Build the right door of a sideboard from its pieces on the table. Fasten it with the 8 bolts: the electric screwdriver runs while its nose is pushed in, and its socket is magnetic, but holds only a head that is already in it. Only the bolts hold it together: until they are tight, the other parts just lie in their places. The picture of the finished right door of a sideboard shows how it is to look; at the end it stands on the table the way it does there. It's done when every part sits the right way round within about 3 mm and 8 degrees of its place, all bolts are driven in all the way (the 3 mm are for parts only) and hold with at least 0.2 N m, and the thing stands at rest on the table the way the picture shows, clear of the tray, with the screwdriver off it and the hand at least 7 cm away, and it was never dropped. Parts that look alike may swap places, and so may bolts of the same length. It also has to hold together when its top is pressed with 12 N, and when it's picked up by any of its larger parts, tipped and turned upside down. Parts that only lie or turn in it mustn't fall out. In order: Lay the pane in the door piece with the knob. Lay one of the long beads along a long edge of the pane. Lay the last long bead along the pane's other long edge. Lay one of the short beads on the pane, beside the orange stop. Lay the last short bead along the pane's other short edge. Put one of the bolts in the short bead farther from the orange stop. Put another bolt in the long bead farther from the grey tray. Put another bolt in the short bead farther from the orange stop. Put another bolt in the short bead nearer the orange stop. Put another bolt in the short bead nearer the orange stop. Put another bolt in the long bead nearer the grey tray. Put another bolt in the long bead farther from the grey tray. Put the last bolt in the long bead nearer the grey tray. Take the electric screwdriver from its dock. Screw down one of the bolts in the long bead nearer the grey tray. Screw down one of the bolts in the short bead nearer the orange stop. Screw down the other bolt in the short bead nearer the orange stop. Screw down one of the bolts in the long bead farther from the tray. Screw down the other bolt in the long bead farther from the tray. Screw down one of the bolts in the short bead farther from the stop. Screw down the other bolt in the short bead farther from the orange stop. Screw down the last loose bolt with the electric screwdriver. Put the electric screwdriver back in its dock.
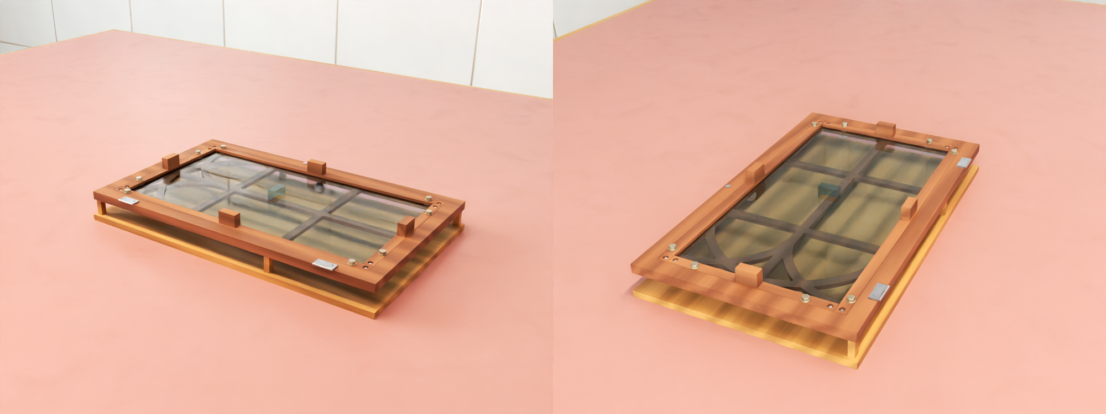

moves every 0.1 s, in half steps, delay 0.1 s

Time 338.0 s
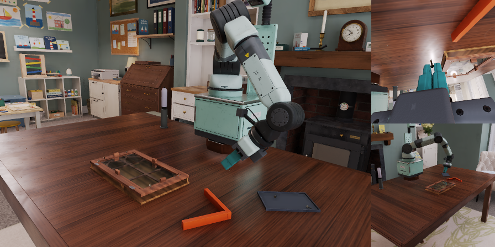C514 R533576430448575541439500421006e533473452

R420492532522496532500
R422494530522496530500
R422496530522494530500e495536490
R420502530520496529500
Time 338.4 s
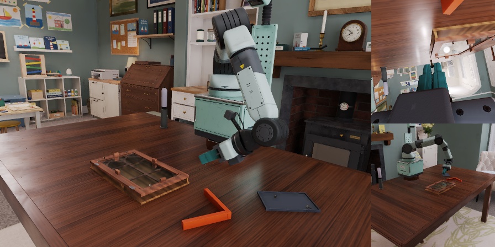C514 R514575437430551550441500419006e534477450

R424512528516496523500
R432520525509498515500
R449532520505498508500
R469538512
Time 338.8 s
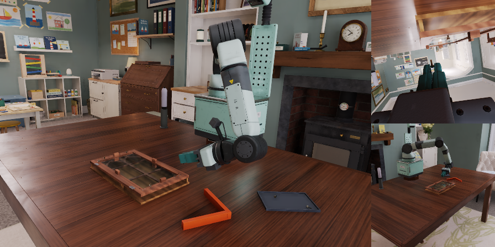C514 R499578443423535553443499418006e531485449

R488534503
R496526502500500500500
hold
R500504500
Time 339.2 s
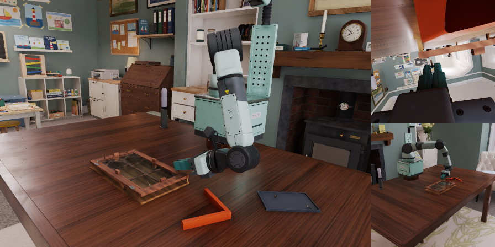C514 R496584444423534553443499418006e530491448

hold
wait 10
R500502500
R500504500
R500504500
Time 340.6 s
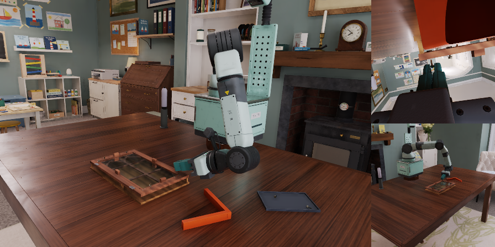C514 R496584444423534553443499418006e530491448

R500504500
R500504500
R500504500
R500504500
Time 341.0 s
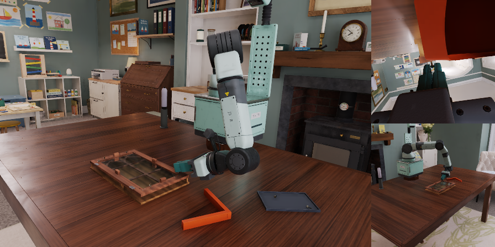C514 R496585444423534553443499418006e530492448

R500504500
hold
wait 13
R500502500
R500504500500500500514
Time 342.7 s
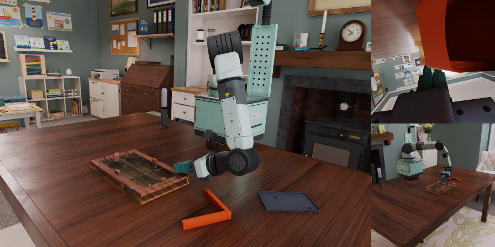C514 R496586444423534553443499418006e530493448

R500504500500500500505
hold
hold
hold
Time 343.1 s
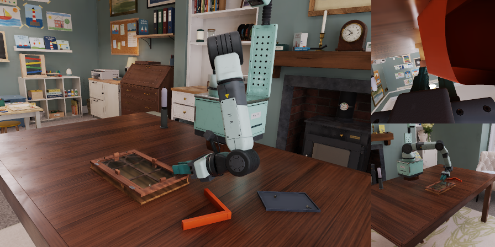C514 R496586444423534553443499418016e530493448

hold
R500496500
R502480500
R510466497
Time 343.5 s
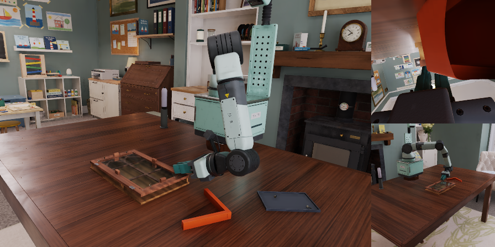C514 R496586444423534553443499418011e530493448

R535464485496502494500
R559470478491504487500e508462505
R576482470486506479500
R582494470482506473507
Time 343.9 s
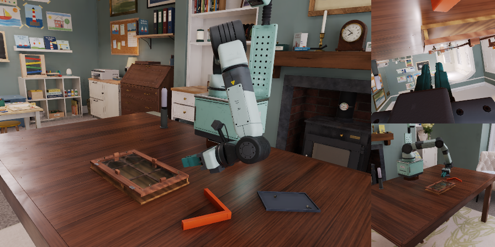C514 R505579441426542553442500419011e531486449

R588502470478506472500
R588504470478508472500
R590506467478508470500e496476506
R586504468476508470500
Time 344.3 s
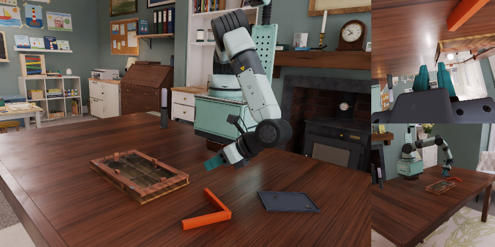C514 R523579434439563548438500422018e533479450

R586504470476508472500
R586504468476508472500
R588506468476506472500
R584506468476506472500
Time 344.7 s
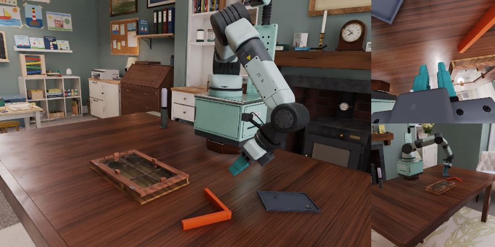C514 R542580427457582538434499425018e533474451

R584506468476508472500
R584504468474508472500e494490504
R586506470474508472500
R584506472474506474500
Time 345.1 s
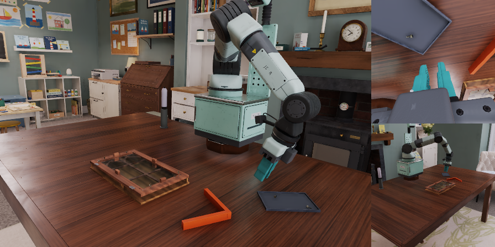C514 R560581421476594523430500429018e534472452

R588508470474506474500
R586512470474506476500
R580522470478506479500
R566532475485504485500
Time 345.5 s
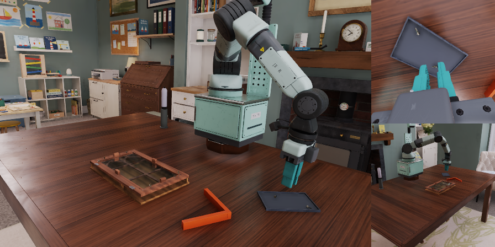C514 R578583414494600506427500432018e536470452

R545540483491502491500
R527544490496502496500e515536487
R510538495
R504530500498500498500
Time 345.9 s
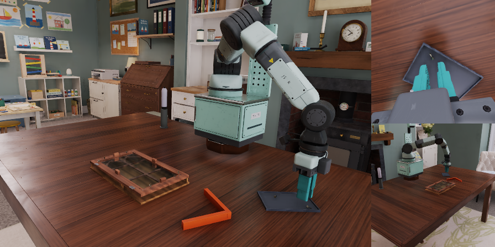C514 R587592411499600501425500434018e541477450

R500516500
hold
hold
hold
hold
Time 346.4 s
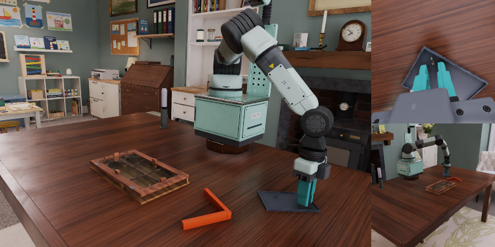C514 R587595411500600500425500434018e542479449

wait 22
R500500500500500500493
R498502498
R498504496500498500500
R498508498
R500510500
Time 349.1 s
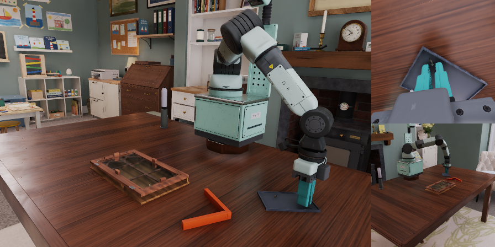C514 R586595411500600500426500433011e542480449

R500510500
R500506500
R500504500
R500504500
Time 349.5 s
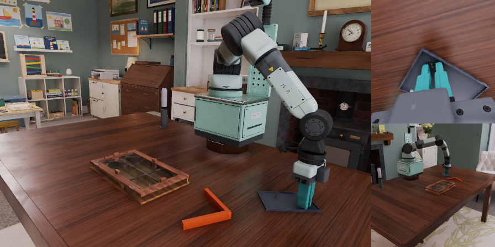C514 R586597411500600500426500433011e542481449

hold
R498502500500500500489
hold
hold
hold
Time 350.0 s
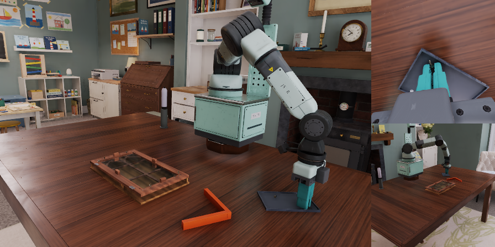C514 R586597410500600500426500433006e542481448

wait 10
R500492500
R500476500
R494452500502498502500
R480436503504496506500
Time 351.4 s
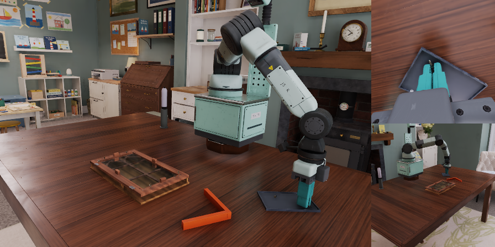C514 R586595410500600500426500433006e542480449

R452432505511494511500
R422446506517492517500
R402460503520490523500
R394478506522490526500e474502502
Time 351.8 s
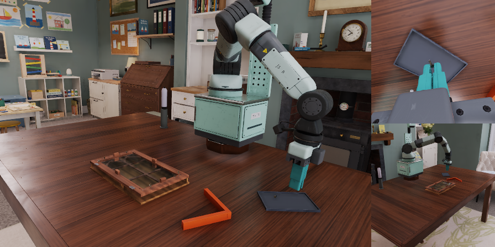C514 R576582411493600507429499430006e537471452

R390486506522488528500
R390492506522488528500
R392492506520486531500
R390492506518486533500
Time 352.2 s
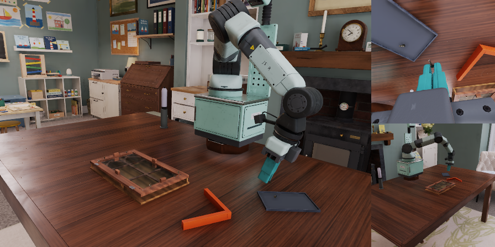C514 R554578412473594520435498424006e532472452

R394492504516486531500
R394492502516486533500
R394492504516486533500
R392494504515486535500e494520494
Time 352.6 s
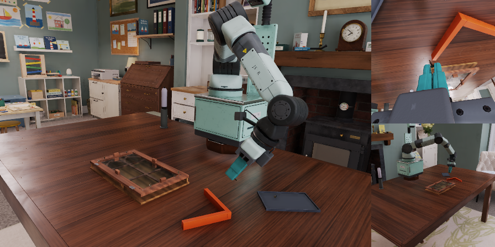C514 R534577413454584527443495418006e532475451

R392494506512486533500
R394494506512486533500
R394492504511484535500
R396494503511484535500
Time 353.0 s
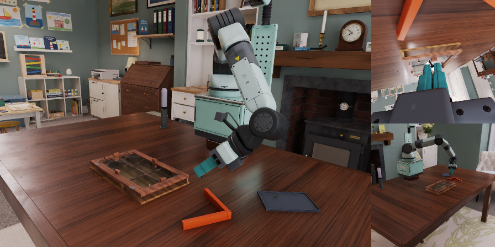C514 R509575415430565530454491411006e531478450

R398496505508484533500
R396498505506484534500
R400504505506486528500
R410512504503490520500
